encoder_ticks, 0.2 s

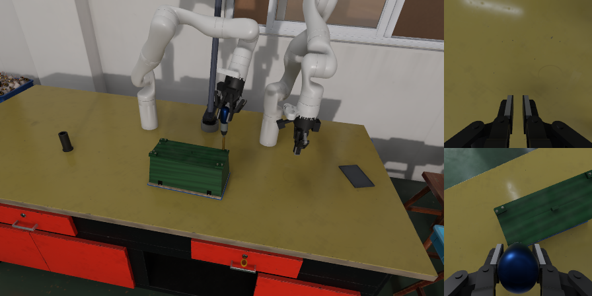R joints 47 44 -50 60 56 98 68, 387 136 308, 39 -17 -91, -43 -90 -1, 35. L joints -42 18 -36 103 12 62 82, 432 422 232, 0 0 -100, -99 -17 0, 11. Camera 1310 262 809, -81 -11 -58, -17 98 5
2579,2550,1476,2728,2682,3165,2819,35,1573,2258,1638,3223,2185,2756,2977,11

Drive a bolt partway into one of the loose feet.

2580,2551,1477,2728,2682,3166,2820,25,1572,2258,1638,3223,2185,2756,2977,11
